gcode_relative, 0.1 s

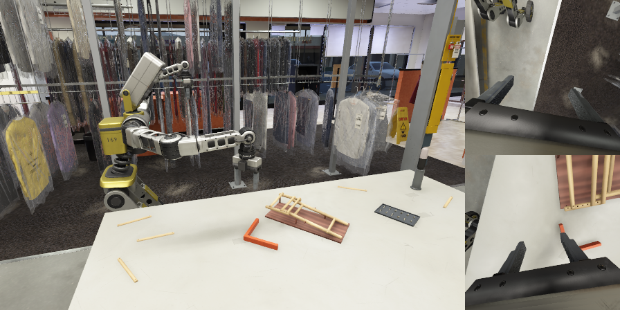R 503 -507 154, 0 0 -100, 68 -74 0, 70. L 361 439 416, 0 0 -100, -1 100 0, 110. Base. Camera 210 -1430 630, 23 91 -34, 97 -25 -2

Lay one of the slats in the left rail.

M100 (base) 26.7 0.0 0.0
